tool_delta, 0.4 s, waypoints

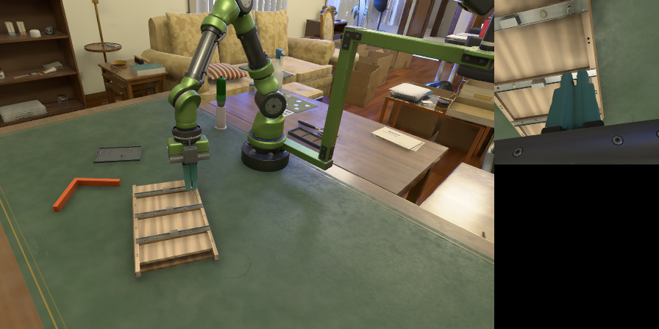R -120 477 654, 4 99 -13, 95 0 30, 5. Camera 1331, 3 53 85, 100 -5 0

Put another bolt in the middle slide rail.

R488507506500496500496
